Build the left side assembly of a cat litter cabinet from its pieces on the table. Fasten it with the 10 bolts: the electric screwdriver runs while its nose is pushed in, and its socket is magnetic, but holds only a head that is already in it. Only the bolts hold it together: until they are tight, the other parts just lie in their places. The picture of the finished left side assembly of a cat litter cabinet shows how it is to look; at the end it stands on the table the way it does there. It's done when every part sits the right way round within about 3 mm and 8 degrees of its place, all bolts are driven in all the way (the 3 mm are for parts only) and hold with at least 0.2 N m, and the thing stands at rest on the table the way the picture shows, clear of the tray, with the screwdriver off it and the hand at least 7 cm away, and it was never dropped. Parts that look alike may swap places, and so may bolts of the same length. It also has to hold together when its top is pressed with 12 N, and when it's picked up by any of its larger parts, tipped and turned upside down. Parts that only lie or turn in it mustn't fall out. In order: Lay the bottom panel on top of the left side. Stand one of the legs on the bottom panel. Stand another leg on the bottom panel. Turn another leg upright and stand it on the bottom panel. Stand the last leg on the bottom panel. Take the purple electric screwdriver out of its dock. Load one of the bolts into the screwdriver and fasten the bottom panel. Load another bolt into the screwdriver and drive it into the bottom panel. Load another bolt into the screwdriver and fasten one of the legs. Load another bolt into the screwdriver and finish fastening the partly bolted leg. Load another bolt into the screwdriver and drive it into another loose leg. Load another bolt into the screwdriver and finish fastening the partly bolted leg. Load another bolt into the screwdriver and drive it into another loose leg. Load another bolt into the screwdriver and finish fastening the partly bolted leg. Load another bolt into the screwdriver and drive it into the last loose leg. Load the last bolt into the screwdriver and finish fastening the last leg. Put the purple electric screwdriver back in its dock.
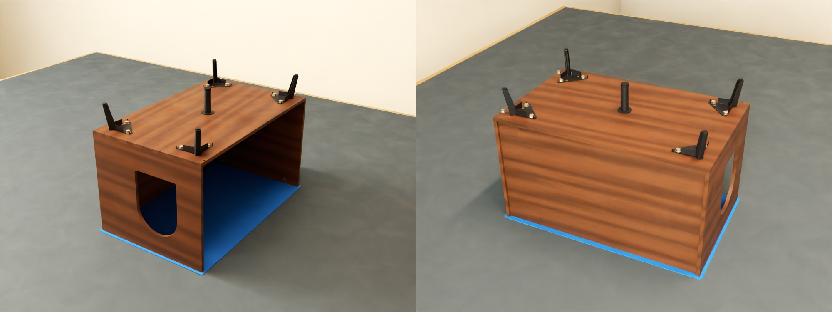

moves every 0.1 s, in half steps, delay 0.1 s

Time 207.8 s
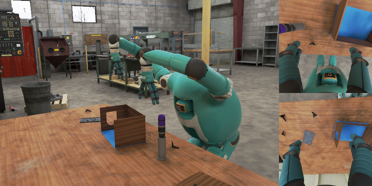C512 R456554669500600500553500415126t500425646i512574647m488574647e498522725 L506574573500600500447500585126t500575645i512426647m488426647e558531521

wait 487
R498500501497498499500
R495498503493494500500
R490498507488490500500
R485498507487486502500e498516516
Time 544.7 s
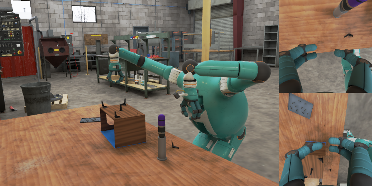C512 R454571687501600498585500553014t500484629i512515630m488515631e499538742 L552590531500600500468500595042t500530630i512471631m488471631e627536525

L458560575500556500500t500502500i500498500m500499500
L461562573501554502500
L466564565501548502500m500498500e443512504
L472566552500538500500m500499500
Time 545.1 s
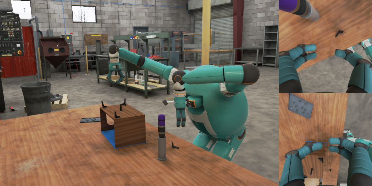C512 R454571687501600498585500553014t500484629i512515630m488515631e499538742 L544604547500600500509500600044t500531630i512470631m488470631e614539525

L479570537500526500500
L489572524501516502500
L494564513501508502500
L498550504
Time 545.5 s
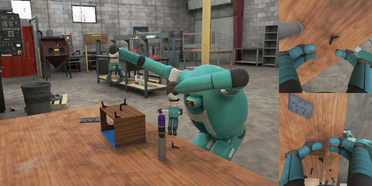C512 R454571687501600498585500553014t500484629i512515630m488515631e499538742 L539618556500600500530500595045t500532630i512469631m488469631e605543525

L500532500e493508500
L502514499500500500500
hold
hold
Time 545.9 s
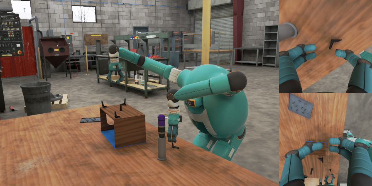C512 R454571687501600498585500553014t500484629i512515630m488515631e499537742 L539626557500600500532500595045t500532630i512469631m488469631e603546525

hold
hold
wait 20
L500506500
L499520498
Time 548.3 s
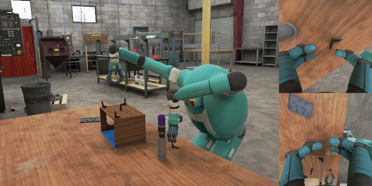C512 R454571687501600498585500553014t500484629i512515630m488515631e499537742 L539626557500600500532500595045t500532630i512469631m488469631e603546525

L499530498
L498534497
L494528499
L489514502501500502500
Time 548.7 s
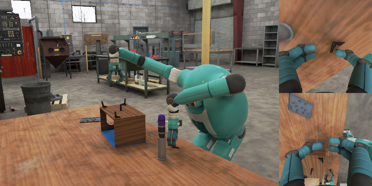C512 R454571687501600498585500553014t500484629i512515630m488515631e499537742 L538632556500600500532500595045t500532630i512469631m488469631e602549525

L483502504
L480496506
L478498507
L480502506
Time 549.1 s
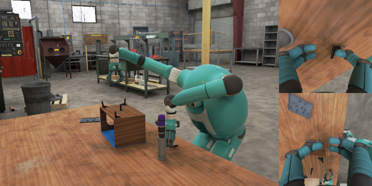C512 R454571687501600498585500553014t500484629i512515630m488515631e499537742 L535633557500600500532500595045t500532630i512469631m488469631e599550525

L480504506
L482508505
L482510505
L486508504
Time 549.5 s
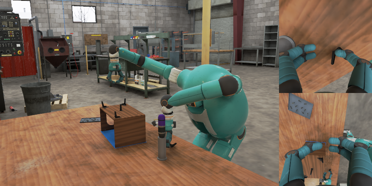C512 R454571687501600498585500553014t500484629i512515630m488515631e499537742 L531634558500600500532500595045t500532630i512469631m488469631e595551527

L491494504
L495472503e498482504
Re499506498 L498458501500502500500t500499500i500501500m500501500
L506458501500504500500e510476501
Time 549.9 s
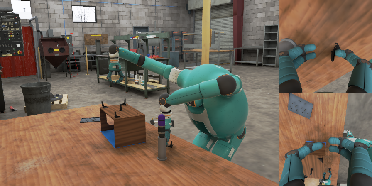C512 R454571687501600498585500553014t500484629i512515630m488515631e499537742 L529630559500600500532500595045t500532630i512469631m488469631e593550528

Re499506498 L517472504499514498500t500494500i500508500m500505500
L528482506500530500500t500494500i500505500m500505500
L541504509502538499500t500488500i500511500m500512500
L533502507500534500500t500490500i500511500m500512500
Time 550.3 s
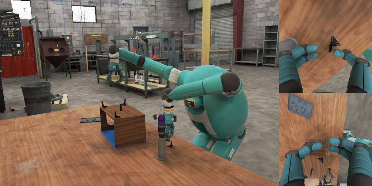C512 R454571687501600498585500553014t500484629i512515630m488515631e499538742 L533626560500600500546500589035t500526630i512475631m488474631e596547527

L525504505500524500500t500492500i500505500m500505500e514494496
Re500500500 L511502502500512500500t500498500i500502500m500502500
Lt500501498i500504498m500504498e501496502
Lt500494494i500511495m500511495
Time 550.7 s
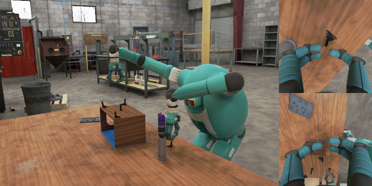C512 R454571687501600498585500553014t500484629i512515630m488515631e499537742 L538627561500600500559500581019t500518630i512482631m488482631e600547525

Lt500486490i500516492m500517492
Lm500513494
Lt500504505i500494504m500494504
L500500500m500489506
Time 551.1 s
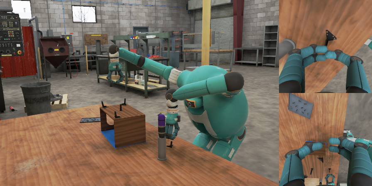C512 R454571687501600498585500553014t500484629i512515630m488515631e498538741 L538626561500600500559500581000t500507622i512496624m488496624e600546526

hold
Li500495502
hold
hold
hold
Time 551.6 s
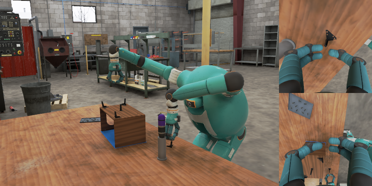C512 R454571687501600498585500553014t500484629i512515630m488515631e498538741 L538626561500600500558500581014t500516630i512485631m488485630e600546526

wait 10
L500502500
L499512503500504500500
L499524503
L498530501500504500500
L497530499
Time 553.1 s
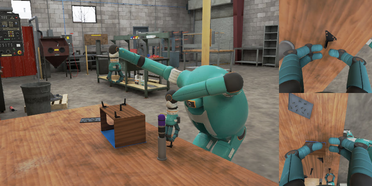C512 R454571687501600498585500553014t500484629i512515630m488515631e498538741 L537629561500600500560500580014t500516630i512485631m488485630e599548526

L498528501
L500524500
hold
L500504500
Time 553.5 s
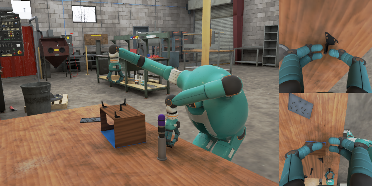C512 R454571687501600498585500553014t500484629i512515630m488515631e498538741 L537635561500600500561500579014t500516630i512485631m488485630e598551526

Lt500498500i500501500m500501500
hold
Lt500496498i500502499m500502499
Lt500496498i500503499m500503499
hold
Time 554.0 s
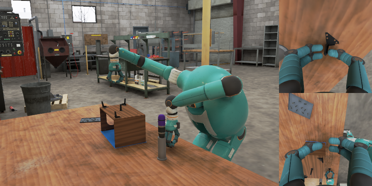C512 R454571687501600498585500553014t500484629i512515630m488515631e498538741 L537635561500600500561500579010t500513629i512486630m488487630e598551525

Lt500498499i500502499
Lt500498500i500502500m500502500
Li500502500
Li500502500
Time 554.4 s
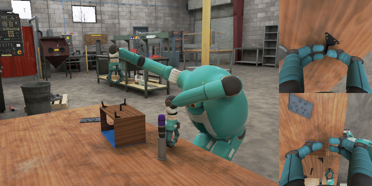C512 R454571687501600498585500553014t500484629i512515630m488515631e498538741 L537635561500600500561500579004t500510628i512489630m488489629e598551525

Lt500499500m500501500
Lt500498500i500502500m500502500
hold
Lt500498499
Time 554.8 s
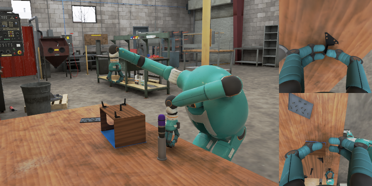C512 R454571687501600498585500553014t500484629i512515630m488515631e498538741 L537635561500600500561500579002t500509628i512490630m488491630e598551525

L500496500t500498499i500503499m500502499
L500490500
L500486500
L500486500t500498499m500501500
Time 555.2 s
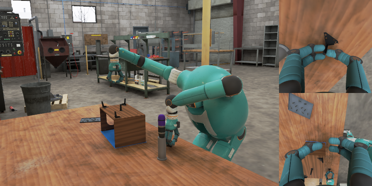C512 R454571687501600498585500553014t500484629i512515630m488515631e498538741 L537634562500600500561500579000t500509628i512491630m488493629e598551525

L499490498
hold
L500500500t500497499
Li500503499
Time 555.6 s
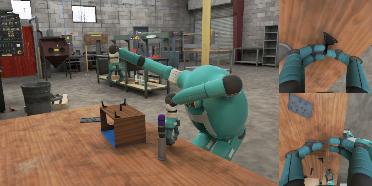C512 R454571687501600498585500553014t500484629i512515630m488515631e498538741 L537632561500600500561500579000t500508628i512491630m488493629e598550526

hold
Lm500501500
Li500504498
hold
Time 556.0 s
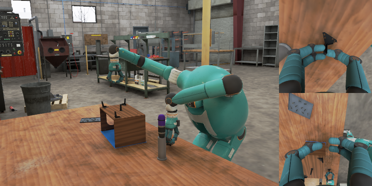C512 R454571687501600498585500553014t500484629i512515630m488515631e498538741 L537632561500600500561500579000t500508629i512491630m488494629e598550526

hold
hold
L500496500
L500482500i500503499
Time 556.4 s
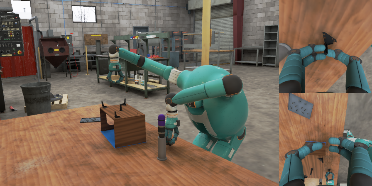C512 R454571687501600498585500553014t500484629i512515630m488515631e498538741 L537632561500600500561500579000t500508629i512492630m488494629e598550526

L498464501t500497499
L495438503e503468505
Re501496502 L492418505
L487406509t500497498m500501500e500458512
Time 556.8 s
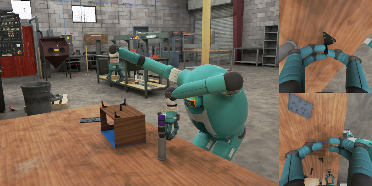C512 R454570687501600498585500553014t500484629i512515630m488515631e499537742 L536621562499600500561500579000t500507629i512492630m488494629e599546526

L488406510501500497500i500504498
L480392510500498500500
L480402513501494497500
L466408522501484497500e469458530
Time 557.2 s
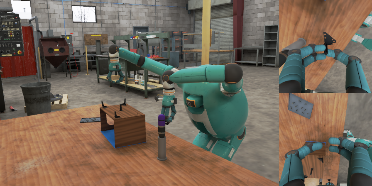C512 R454571687501600498585500553014t500484629i512515630m488515631e499538742 L533601564500600500560500580000t500507629i512492630m488495629e599538528

L454422532498470497500i500503499
L440446544498454497500
L432470549498444497500
L427486550496440498500
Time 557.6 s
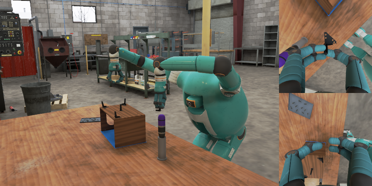C512 R454571687501600498585500553014t500484629i512515630m488515631e499538742 L522586572502600500537499593000t500507629i512493630m488495629e590530536

L427492550496438498500
L430494546497440499500e434488564
L436496541497446499500
L450510530497460499500
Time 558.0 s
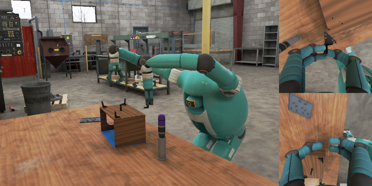C512 R454571687501600498585500553014t500484629i512515630m488515631e498538742 L507584582505600499493501600000t500507629i512493630m488495629e574528549

L467528519497474499500
L484536508498488501500
L495534503
L500520500
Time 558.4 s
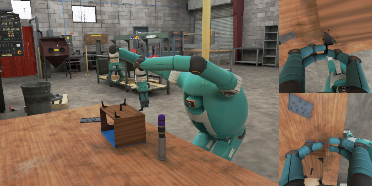C512 R454571687501600498585500553014t500484629i512515630m488515631e498538742 L501590585505600498477503597000t500507629i512493630m488495629e566530556

L500506500501500502500
hold
hold
hold
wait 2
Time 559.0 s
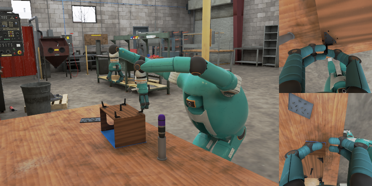C512 R454571687501600498585500553014t500484629i512515630m488515631e499538742 L501591585505600499477502597000t500507629i512493630m488495629e566531555

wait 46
L500502500502498499500
L498502501504496499500
L495502503510494501500
L492502503516492502500
L491502501517492504500
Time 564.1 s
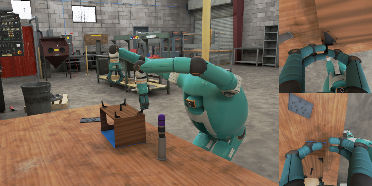C512 R454571687501600498585500553014t500484629i512515630m488515631e499538742 L500592586505600503474499597000t500507629i512493630m488495629e566532555

L493502500515492505500
L496502501511494502500
L498504504507496500500
L499506503
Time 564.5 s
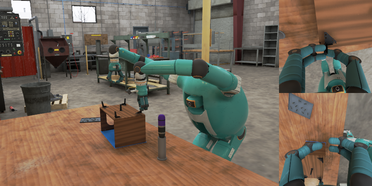C512 R454571687501600498585500553014t500484629i512515630m488515631e499538742 L499592586502599513469488594000t500507629i512493630m488495629e567534552

hold
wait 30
Lt500497498
hold
hold
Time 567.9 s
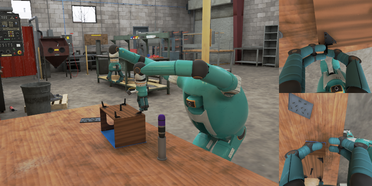C512 R454571687501600498585500553014t500484629i512515630m488515631e499538742 L499593587502599515468487594000t500507629i512492630m488495629e567535551

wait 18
L500500500502500503500
L502502499504500507500
L503506498
L502506499502500503500
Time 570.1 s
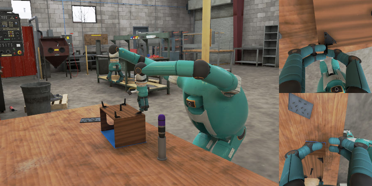C512 R454571687501600498585500553014t500484629i512515630m488515631e499538742 L499593587499599516469484594000t500506629i512492630m488495629e569535550

L500506500
L498504501501500504500
hold
hold
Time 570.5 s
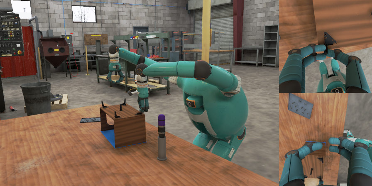C512 R454571687501600498585500553014t500484629i512515630m488515631e499538742 L499594587497598517469483594000t500506629i512492630m488495629e570535548

hold
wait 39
Lt500498499i500502499
Lt500499500i500501500
Lt500501500i500499500m500499500
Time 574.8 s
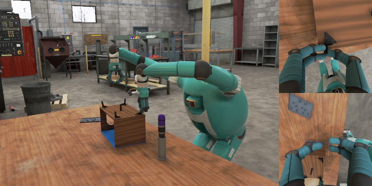C512 R454571687501600498585500553014t500484629i512515630m488515631e499538742 L499594587497598517469483594000t500506629i512492630m488495629e570535548

Lt500503500i500497500m500497500
Lt500503500i500497500m500496500
Lm500497500
Lt500502500i500499500
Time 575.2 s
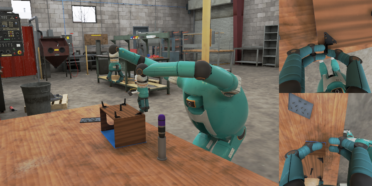C512 R454571687501600498585500553014t500484629i512515630m488515631e499538742 L499594587497598517469483594000t500509629i512490630m488493629e570535548

Lt500502500m500498501
Lt500506500i500496500m500494501
hold
Lm500496501
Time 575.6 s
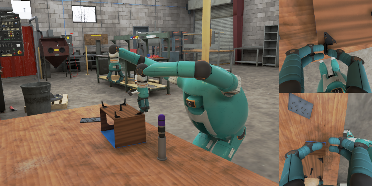C512 R454571687501600498585500553014t500484629i512515630m488515631e499538742 L499594587497598517469483594008t500513629i512488630m488488630e570535548

hold
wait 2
L500498500m500499500
L500486500
L500474500
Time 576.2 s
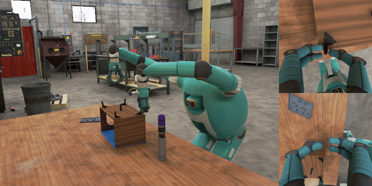C512 R454571687501600498585500553014t500484629i512515630m488515631e499538742 L499594587497598517469483594014t500516629i512485630m488485630e570535548

L501464502
L499462503
L500464500
L499472498
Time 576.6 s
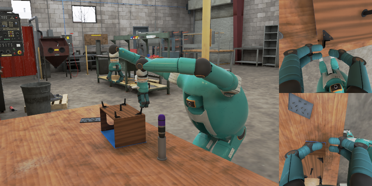C512 R454571687501600498585500553014t500484629i512515630m488515631e499538742 L499586587497598517469483594014t500516629i512485630m488485630e570533549

L499484498
Le501492504
L500500500
hold
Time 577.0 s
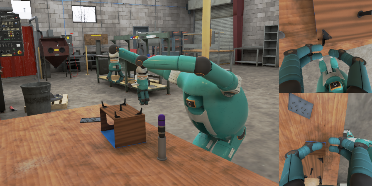C512 R454571687501600498585500553014t500484629i512515630m488515631e499538742 L499584587497599517469483594014t500516629i512485630m488485630e570531550

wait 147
R500496500 L500494500
R500484500 L500480500e498500497
R501466502498500501500e497484499 L501464502
R503452501e497478499 L502454499498500501500
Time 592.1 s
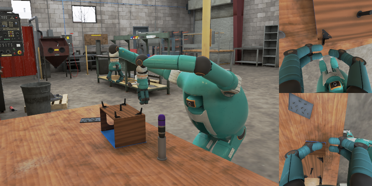C512 R454569687501600498585500553014t500484629i512515630m488515631e499537741 L499582587497598517469483594014t500516629i512485630m488485630e570530550

R501448502e499464498 L503448501e501472504
R500432500499500503500e503442498 L501430502499500503500e503464508
R503428501499500503500e506434498 L502430499e505450516
R503426501e509430499 L501426502e509436525
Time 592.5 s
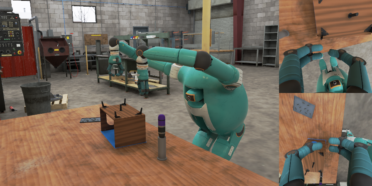C512 R454557687500600497585502553014t500484629i512515630m488515631e499529741 L499569587496599516469483594014t500516629i512485630m488485630e571523552

R504430502e512430497 L502430503498500501500e511438536
R503438501e513436494 L501438502e514444543
R500452500e512450490 L499454498500500500500e512460552
R496468498e512464485 L499470498502500499500e511476557
